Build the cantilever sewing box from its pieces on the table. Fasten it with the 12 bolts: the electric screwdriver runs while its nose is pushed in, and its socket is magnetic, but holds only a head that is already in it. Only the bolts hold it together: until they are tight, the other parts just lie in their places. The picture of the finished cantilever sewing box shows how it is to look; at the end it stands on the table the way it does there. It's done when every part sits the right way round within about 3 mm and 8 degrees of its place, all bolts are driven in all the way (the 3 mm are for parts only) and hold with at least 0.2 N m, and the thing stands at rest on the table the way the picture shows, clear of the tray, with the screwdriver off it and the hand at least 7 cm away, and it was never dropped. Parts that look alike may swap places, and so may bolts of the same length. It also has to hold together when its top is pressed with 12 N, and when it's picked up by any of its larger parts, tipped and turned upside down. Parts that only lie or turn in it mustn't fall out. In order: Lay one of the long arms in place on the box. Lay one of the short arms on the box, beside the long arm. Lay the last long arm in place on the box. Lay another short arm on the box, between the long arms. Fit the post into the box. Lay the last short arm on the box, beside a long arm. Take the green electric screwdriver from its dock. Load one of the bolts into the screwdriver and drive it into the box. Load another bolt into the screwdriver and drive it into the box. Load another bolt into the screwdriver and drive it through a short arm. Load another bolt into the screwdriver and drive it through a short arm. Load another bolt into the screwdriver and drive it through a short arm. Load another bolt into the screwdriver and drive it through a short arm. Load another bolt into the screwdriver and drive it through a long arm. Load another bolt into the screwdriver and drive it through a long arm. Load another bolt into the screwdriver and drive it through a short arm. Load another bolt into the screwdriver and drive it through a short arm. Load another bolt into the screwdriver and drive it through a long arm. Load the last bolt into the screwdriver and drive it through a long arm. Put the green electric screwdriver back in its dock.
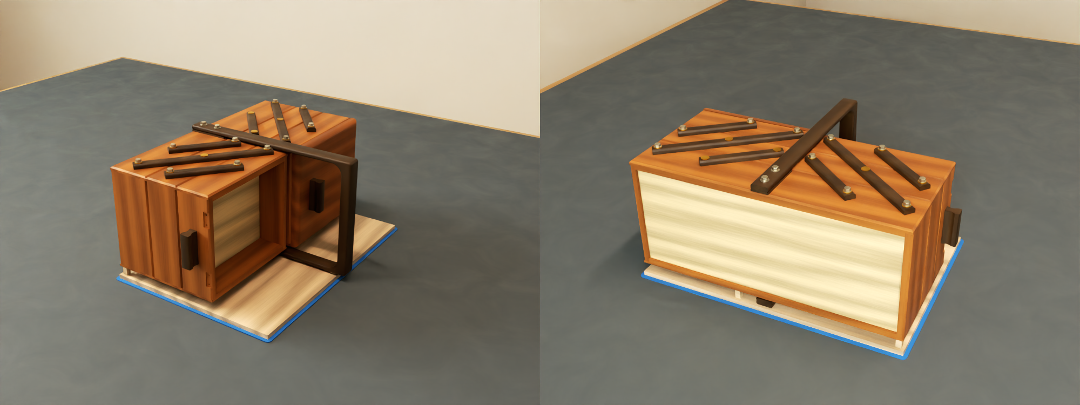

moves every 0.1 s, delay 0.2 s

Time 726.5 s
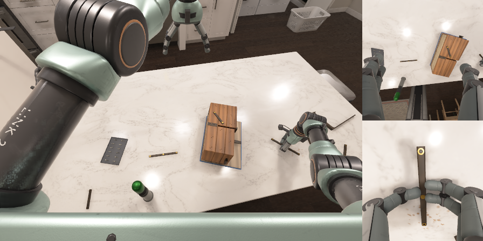C557 R635699342501600499560500580006t500489629i512511630m488511630e597607279 L502583383500600499600500500126t500575645i512426647m488426647e469533308 E500556

hold
Rm500498499
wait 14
L498500497
L499502497500500498500
L501506497498500495500
L504510498497499492500
L506516499496499488500
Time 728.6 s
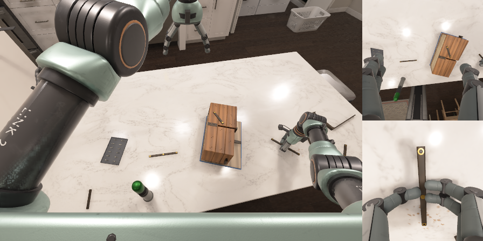C557 R635699342501600499560500580005t500489629i512511630m488511630e597607279 L502583383501600499600499500126t500575645i512426647m488426647e469533308 E500556

L507518500495498485500
L509521499494497483500e489525508
L510522500494497480500
L509523501494496477500e485534507
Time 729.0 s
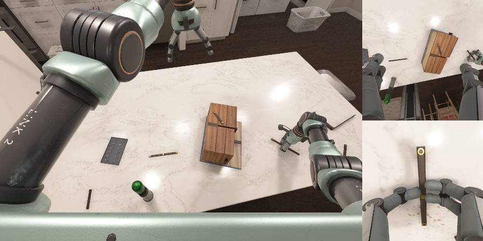C557 R635699342501600499560500580005t500489629i512511630m488511630e597607279 L506589384517598493599483502126t500575645i512426647m488426647e466540311 E500556

L508522500493495476500
L506521500493493475500
L503518501493492474500
L499517500493492474500
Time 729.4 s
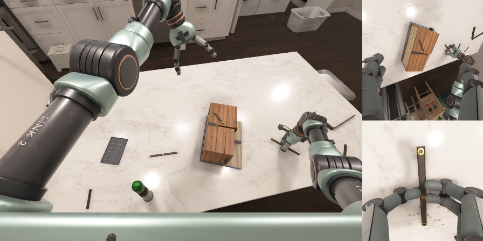C557 R635699342501600499560500580005t500489629i512511630m488511630e598607279 L512599385548587485588453511126t500575645i512426647m488426647e460553314 E500556

L494514501493491474500
Rt500502500 L490513500494491474500
L485512499494490475500
L481510498494490477500
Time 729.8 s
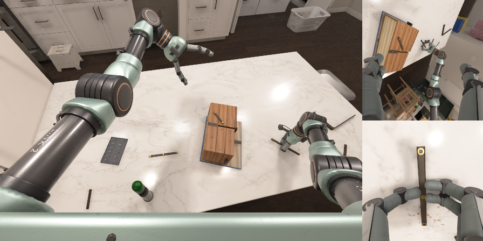C557 R635699342501600499560500580005t500489629i512511630m488511630e598607279 L513605386575564485566429525126t500575645i512426647m488426647e452572313 E500556

L478509497494490477500
L477506496495491479500
L476506495495491481500
L477504494496492484500
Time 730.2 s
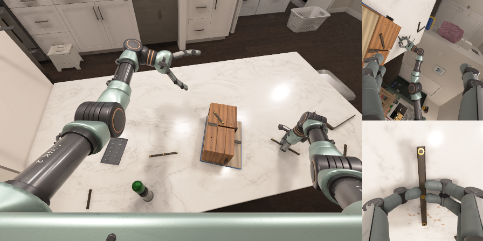C557 R635699342501600499560500580005t500489629i512511630m488511630e598607279 L505610387596528495528413541126t500575645i512426647m488426647e444590307 E500556

L477504493497493486500
L479503493497494488500
L482502494498495490500
L486501495498497492500
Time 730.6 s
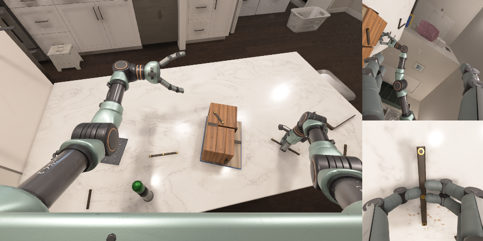C557 R635699342501600499560500580005t500489629i512511630m488511630e598607279 L495612385600504506501412548126t500575645i512426647m488426647e437603299 E500556

L490500496499498495500
L495500497499499497500
hold
hold
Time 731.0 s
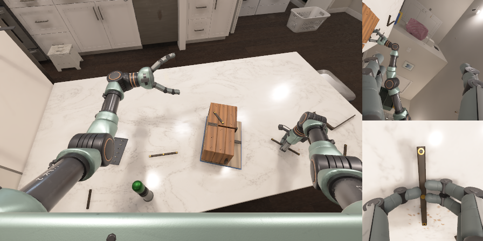C557 R635699342501600499560500580005t500489629i512511630m488511630e598607279 L489613384599493511488414550126t500575645i512426647m488426647e434608295 E500556

hold
hold
L499499498
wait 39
L499501498499499499500
R499498499 L498510492495499497500
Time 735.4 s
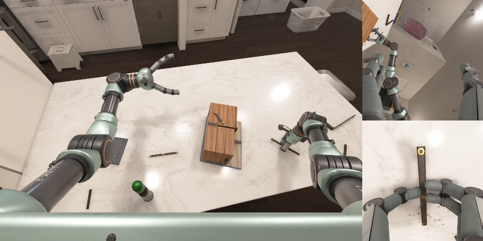C557 R635699342501600499560500580005t500489629i512511630m488511630e598607279 L488613384599491512487415551126t500575645i512426647m488426647e434608295 E500556

R498498499 L496521485489499494500
R498497498t500502499i500498500 L494530480484498491500
L493536476480498489500
R500496498m500497499 L492540473478498488500
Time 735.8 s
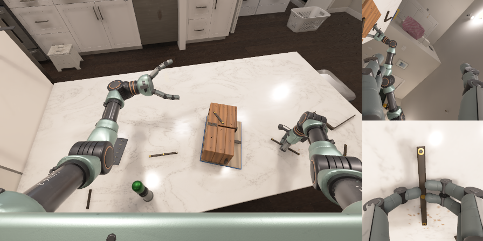C557 R635699342501600499560500580005t500489629i512511630m488511630e598607279 L487620380598487515481422560126t500575645i512426647m488426647e433612291 E500556

R500495499i500498499 L492540472477497487500
R500494499 L493540471476496487500
R499493499 L493539470477497488500
R499489499 L493536469478497489500
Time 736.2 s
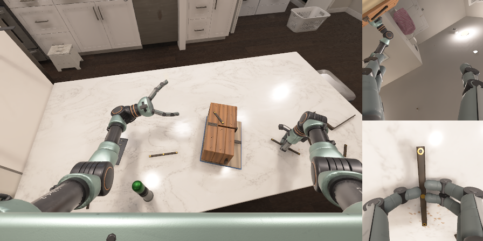C557 R635698342501600499560500580005t500489629i512511631m488511630e598608278 L484638369594476525466451580126t500575645i512426647m488426647e433621279 E500556

R497486500 L492534470479497489500
R490486507 L493529474482497491500
R481488515 L495525479485497493500
R473487522501501500500 L496520485488498494500
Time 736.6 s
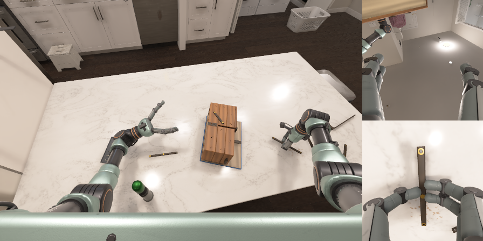C556 R634693343501600499560500580005t500489629i512511630m488510630e599609275 L482654356588471539456486589126t500575645i512426647m488426647e433628265 E500556

R471481527501501499500 L497514490491499495500
R471474528500501499500t500503498 L498506494
R471467529500501500500
R471465526499502501500 L499499498
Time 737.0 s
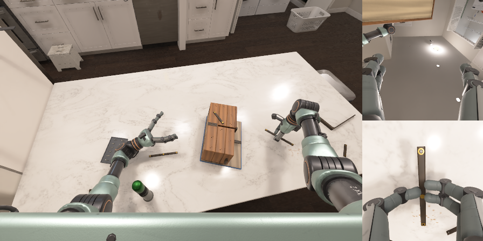C556 R623687353502600500561499579004t500489629i512511630m488510630e595610279 L480662350584471546453504588126t500575645i512426647m488426647e434630258 E500556

R470463525
R468464523499501501500
R468466522499501501500
R468466522
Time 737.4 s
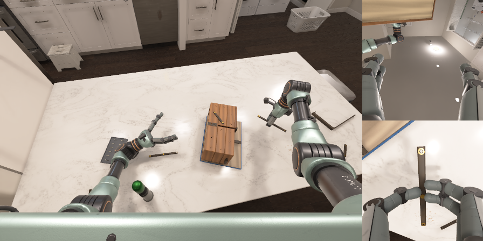C557 R611672365501600499563500578004t500489629i512511630m488510630e588606288 L480662350584471546454504588126t500575645i512426647m488426647e434630257 E500556

R467468521500499501500
R463474519500498500500
R458478519501498499500
R454481517502498498500
